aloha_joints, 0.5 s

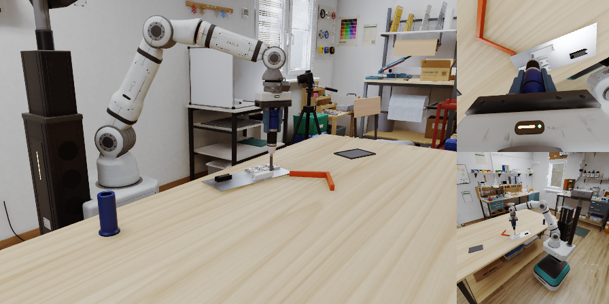R joints 59 22 86 0 72 60, 344 -470 929, 0 0 -100, -87 49 0, 33. Torso joints 306. Base. Camera -617 -1092 1147, 74 62 -25, 64 -76 0
[1.027, 0.386, 1.505, -0.001, 1.251, 1.051, 0.30, 0.306, 0.000, 0.000, 0.000]

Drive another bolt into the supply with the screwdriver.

[1.021, 0.391, 1.491, -0.010, 1.268, 1.060, 0.00, 0.305, 0.000, 0.000, 0.000]
